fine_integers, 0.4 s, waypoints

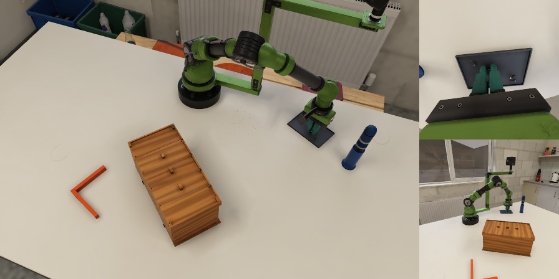R 31 459 20, -6 3 -100, -36 -93 0, 10. Camera 871 370 1014, -54 -20 -82, -36 93 1
3057,45933,1976,-30725,5784,1061,1004

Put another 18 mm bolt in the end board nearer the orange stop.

789,46870,4151,-30719,5752,1062,1004
